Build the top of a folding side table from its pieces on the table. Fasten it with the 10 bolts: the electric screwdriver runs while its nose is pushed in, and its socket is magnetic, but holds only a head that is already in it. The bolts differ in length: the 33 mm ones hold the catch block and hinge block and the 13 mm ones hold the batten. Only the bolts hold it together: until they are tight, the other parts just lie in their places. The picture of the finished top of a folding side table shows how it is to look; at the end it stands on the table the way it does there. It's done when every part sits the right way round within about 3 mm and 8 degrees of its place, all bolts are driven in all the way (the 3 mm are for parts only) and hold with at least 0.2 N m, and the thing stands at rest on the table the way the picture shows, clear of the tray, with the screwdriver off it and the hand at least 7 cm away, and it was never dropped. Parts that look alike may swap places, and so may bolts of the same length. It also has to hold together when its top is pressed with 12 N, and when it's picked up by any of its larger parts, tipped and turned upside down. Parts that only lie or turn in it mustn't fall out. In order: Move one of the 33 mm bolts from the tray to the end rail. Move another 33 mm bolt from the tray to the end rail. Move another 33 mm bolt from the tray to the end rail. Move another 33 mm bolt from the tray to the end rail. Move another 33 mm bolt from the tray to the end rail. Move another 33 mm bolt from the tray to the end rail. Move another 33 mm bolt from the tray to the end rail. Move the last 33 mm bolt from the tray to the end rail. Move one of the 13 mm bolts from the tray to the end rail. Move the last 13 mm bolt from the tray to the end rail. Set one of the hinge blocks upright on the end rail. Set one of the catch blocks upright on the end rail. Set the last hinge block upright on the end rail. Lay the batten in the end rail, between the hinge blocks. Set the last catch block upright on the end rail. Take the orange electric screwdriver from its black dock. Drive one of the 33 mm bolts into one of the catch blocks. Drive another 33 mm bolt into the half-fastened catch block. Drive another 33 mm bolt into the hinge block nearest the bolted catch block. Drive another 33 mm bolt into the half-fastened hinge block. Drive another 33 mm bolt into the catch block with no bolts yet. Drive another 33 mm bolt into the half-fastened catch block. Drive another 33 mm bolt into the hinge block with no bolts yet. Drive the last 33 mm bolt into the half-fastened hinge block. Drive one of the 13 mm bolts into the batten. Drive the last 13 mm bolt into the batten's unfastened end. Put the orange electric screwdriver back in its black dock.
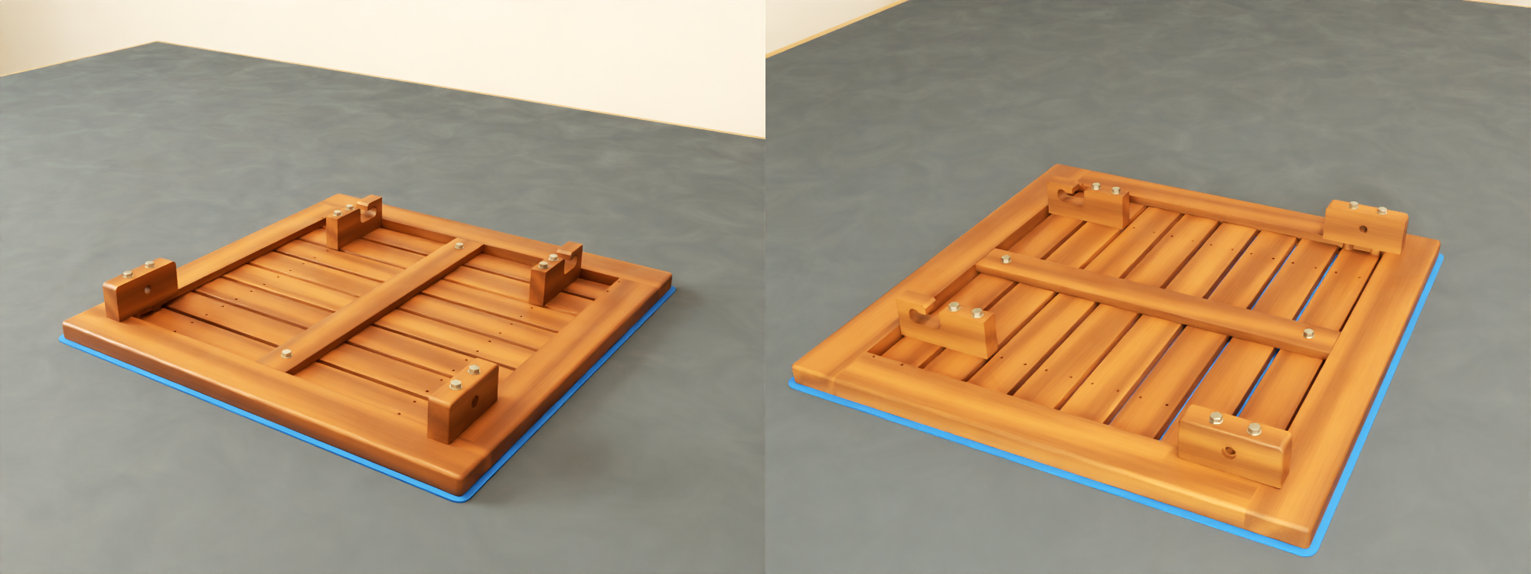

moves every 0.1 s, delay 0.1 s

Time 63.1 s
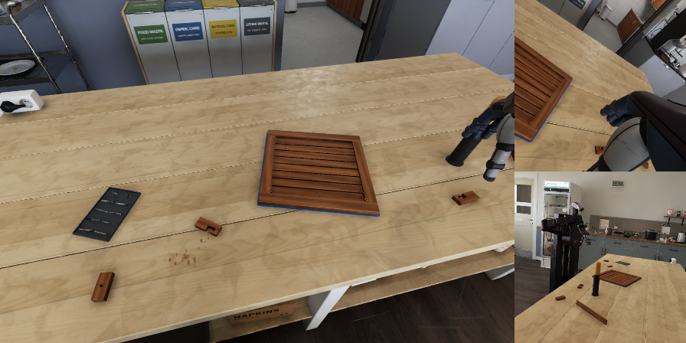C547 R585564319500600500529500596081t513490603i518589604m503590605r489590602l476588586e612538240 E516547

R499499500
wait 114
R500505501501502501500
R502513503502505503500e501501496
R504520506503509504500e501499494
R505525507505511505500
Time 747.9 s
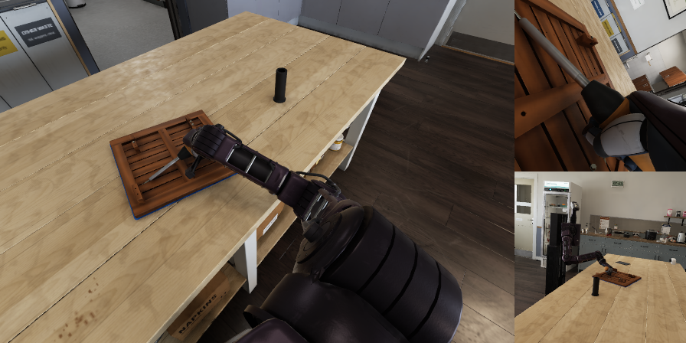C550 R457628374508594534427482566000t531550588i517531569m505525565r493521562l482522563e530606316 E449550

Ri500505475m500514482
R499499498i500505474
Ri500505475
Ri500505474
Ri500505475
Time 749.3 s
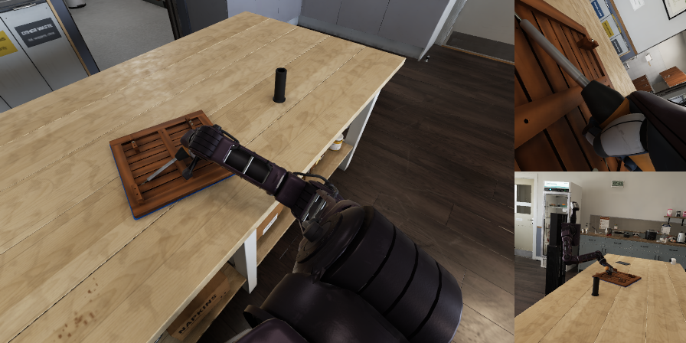C550 R456628374507594534427482566000t531550588i517531569m505525565r493521562l482522563e529607315 E449550

Ri500505475
Ri500505474
R496499497i500505475
Ri500505474
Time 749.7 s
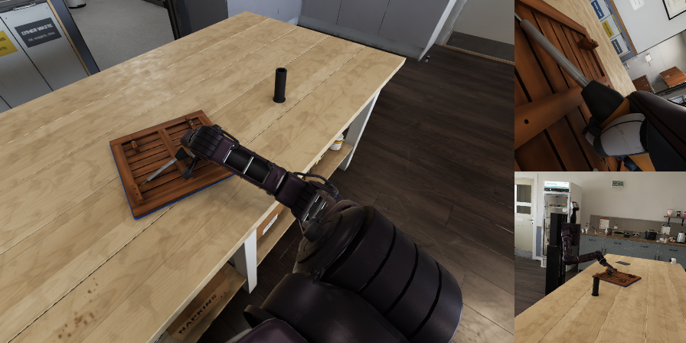C550 R456628374507594534427482565000t531550588i517531569m505525565r493521562l482522563e529607315 E449550

Ri500505475
R497500497i500505474
Ri500505475
Ri500505474
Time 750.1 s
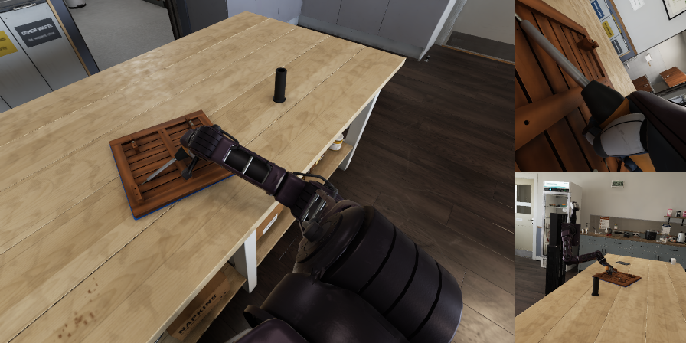C550 R456628374507594534427482565000t531550588i517531569m505525565r493521562l482522563e528607315 E449550

Ri501505475
Ri501505474
Ri500505475
Ri500505474
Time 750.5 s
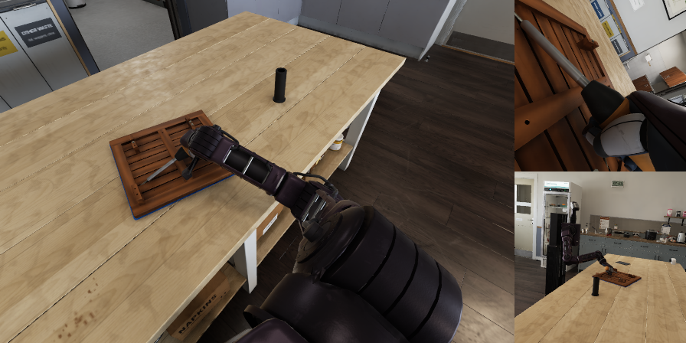C550 R456628374507594534427482565000t531550588i517531569m505525565r493521562l482522563e528607315 E449550

Ri500505475
Ri500505474
R498499498i500505475
R501498500i500505474
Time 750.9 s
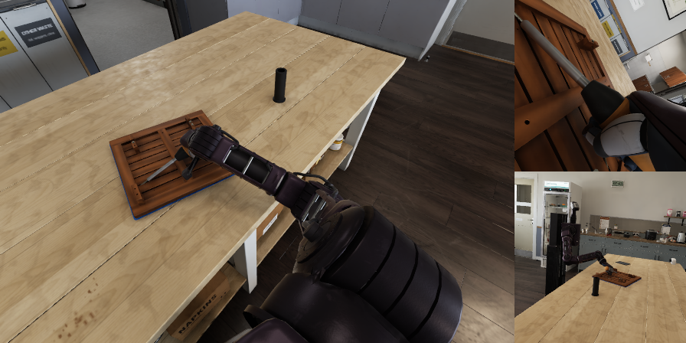C550 R456628374507594534427482565000t531550588i517531569m505525565r493521562l482522563e528607315 E449550

R504497501i500505475
R505495502i500505474
R505491503501500499500i500505475
R504487502502499499500i500505474
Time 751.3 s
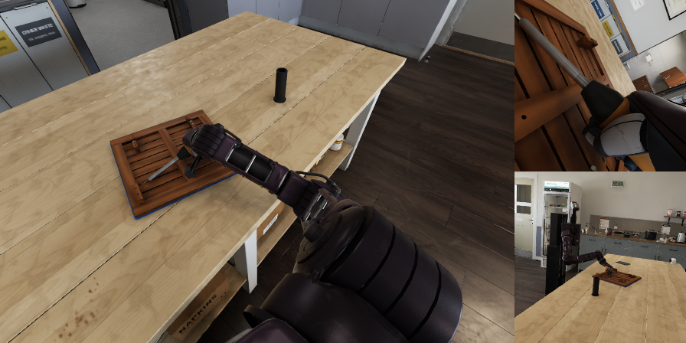C550 R458628375508594535427482565000t531550588i517531569m505525565r493521562l482522563e530606316 E449550

R501481501504499498500i500505475
R498474501506498498500i500505474
R495467502508497497500i500505475
R492461503511496495500i500505474
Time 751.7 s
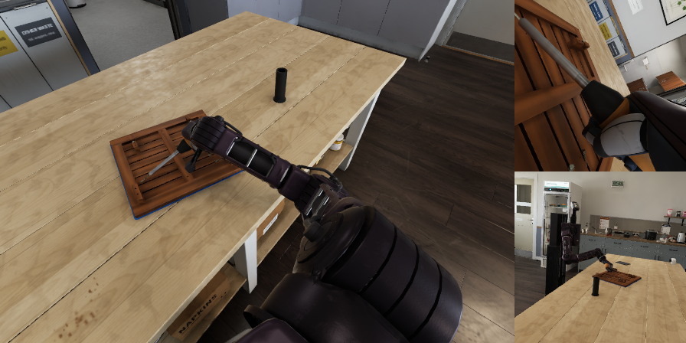C550 R458620376509591540425480563000t531550588i517531569m505525565r493521562l482522563e531604318 E449550

R489458505513495494500i500505475m499514482
R485463507514494493500i500505474
R481469508514493493500i500505475
R479472508515492492500i500505474
